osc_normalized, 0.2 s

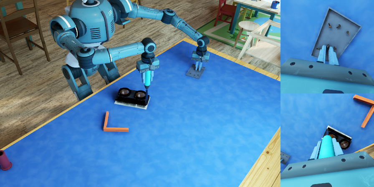R 504 -33 199, 1 0 -100, -36 -93 0, 34. L 516 490 16, 0 0 -100, -89 -46 0, 11. Base. Camera 1230 -883 1056, -51 56 -65, 73 68 2

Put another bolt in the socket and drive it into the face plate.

[0.000, 0.000, 0.000, 0.000, 0.000, 0.000, 1.00, 0.000, 0.000, -0.005, 0.000, 0.000, 0.000, 0.80, 0.000, 0.000, 0.000]
